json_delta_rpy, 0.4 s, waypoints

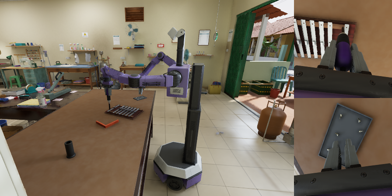R 524 -259 59, 0 34 -94, 100 -1 -1, 14. L 645 251 195, 1 -1 -100, 97 -24 1, 30. Base. Camera -65 1325 581, 29 -90 -33, -95 -30 0

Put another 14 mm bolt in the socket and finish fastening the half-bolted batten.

{"right": {"position": {"x": -0.1, "y": 0.0, "z": 0.1}}, "left": {"position": {"x": -1.4, "y": -0.6, "z": -3.9}, "rotation": {"roll": 0.0, "pitch": 0.1, "yaw": -0.5}, "grip": 0.00}}
